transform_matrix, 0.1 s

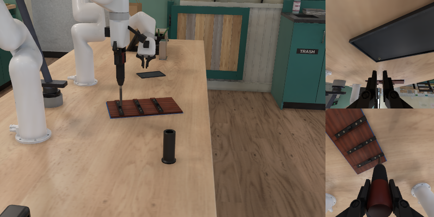R 339 -93 251, 0 0 -100, -14 -99 0, 34. L 356 514 73, -1 -60 -80, 100 2 -3, 11. Camera 629 -1479 593, -8 93 -37, 100 9 2
right matrix: 0.990 -0.138 -0.001 0.339 -0.138 -0.990 0.000 -0.093 -0.001 0.000 -1.000 0.251; gripper: 0.034
left matrix: -0.034 0.999 -0.011 0.356 0.798 0.021 -0.603 0.514 -0.602 -0.030 -0.798 0.073; gripper: 0.011

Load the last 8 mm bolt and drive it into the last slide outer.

right matrix: 0.990 -0.138 -0.002 0.339 -0.138 -0.990 0.000 -0.093 -0.002 0.000 -1.000 0.252; gripper: 0.000
left matrix: -0.037 0.999 -0.007 0.355 0.795 0.025 -0.605 0.499 -0.605 -0.028 -0.796 0.056
